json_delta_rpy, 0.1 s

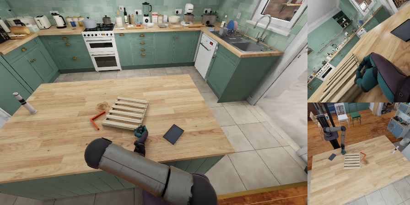R 531 196 48, 88 46 -12, 47 -88 2, 0, tips 18 37 106, 19 53 108, 7 44 69, -10 41 62, -21 40 56. Base. Camera 22 145 808, 70 -9 -71, -13 -99 0

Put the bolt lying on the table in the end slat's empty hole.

{"arm": {"thumb": {"thumb_x": 0.0, "thumb_y": -2.9, "thumb_z": 0.7}, "index": {"index_x": 0.0, "index_y": 3.0, "index_z": 0.0}}}
